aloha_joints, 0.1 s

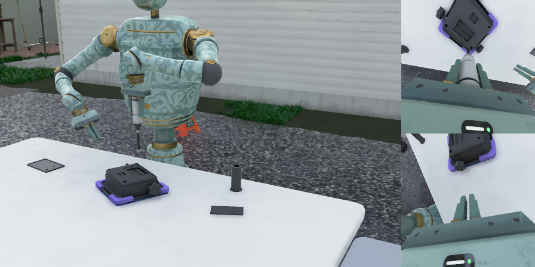R joints 32 54 -63 116 87 -50 -5, 348 -112 138, 10 68 -72, 90 -37 -22, 7. L joints 76 39 -75 119 122 -124 120, 388 143 290, 1 0 -100, -1 -100 0, 34. Torso joints 407. Base. Camera 1791 1244 742, -83 -48 -29, -50 87 -1
[1.328, 0.679, -1.303, 2.080, 2.133, -2.162, 2.096, 0.31, 0.555, 0.937, -1.098, 2.021, 1.514, -0.874, -0.096, 0.07, 0.407, 0.000, 0.000, 0.000]

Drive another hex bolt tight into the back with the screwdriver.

[1.286, 0.780, -1.230, 2.023, 2.128, -2.177, 1.830, 0.00, 0.678, 1.003, -1.144, 2.136, 1.406, -1.205, 0.490, 0.08, 0.408, 0.000, 0.000, 0.000]
